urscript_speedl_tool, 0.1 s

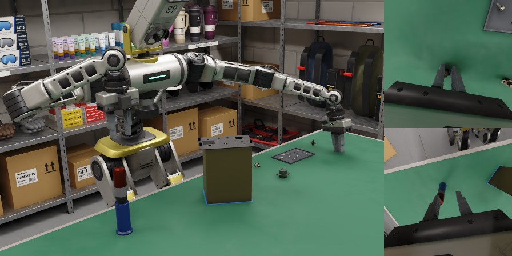R -215 388 1228, 0 100 0, 75 0 66, 38. L 563 644 1721, 10 98 -17, -52 19 83, 16. Base. Camera 1420, -1 30 95, 100 4 0

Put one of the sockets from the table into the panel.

speedl(in_tool([0.000, 0.000, 0.000, 0.00, 0.00, 0.00]), a=5) # right
rq_move(167) # right
speedl(in_tool([0.000, 0.000, 0.000, 0.00, 0.00, 0.00]), a=5) # left
rq_move(255) # left
set_base([0.000, 0.000, 0.00])
